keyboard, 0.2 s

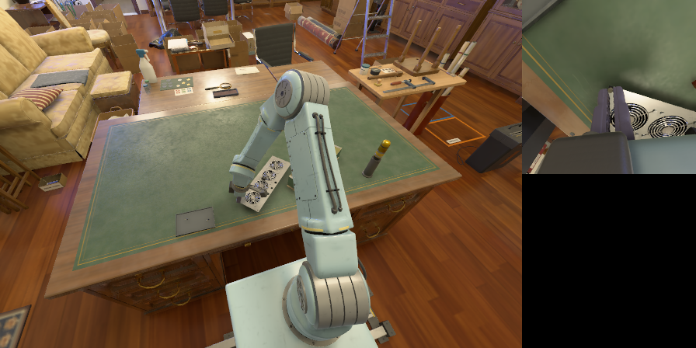R -91 724 479, -17 99 0, 0 0 100, 6. Base. Camera 1524, 0 76 65, 100 0 0

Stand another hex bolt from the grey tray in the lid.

> d1 f1 x6
